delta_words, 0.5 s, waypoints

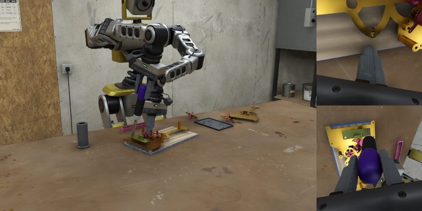R -56 245 1109, -24 95 22, -78 -32 54, 34. L -38 431 1241, -15 98 -16, -87 -21 -45, 0. Base. Camera 450, 0 25 97, 100 1 0

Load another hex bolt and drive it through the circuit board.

R right 1 down 2 near 1 tipleft 1 close 34 L right 2 down 19 away 2 tipaway 1 B500500500
